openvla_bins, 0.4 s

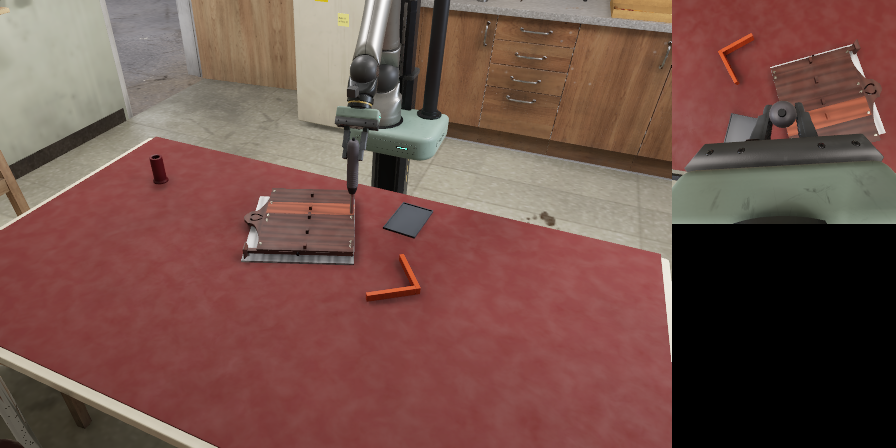R 44 -180 1349, -14 99 1, -97 -14 18, 31. Base. Camera 1616, 0 -81 -58

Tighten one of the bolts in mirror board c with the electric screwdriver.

129 122 122 127 117 121 1 128 128 128
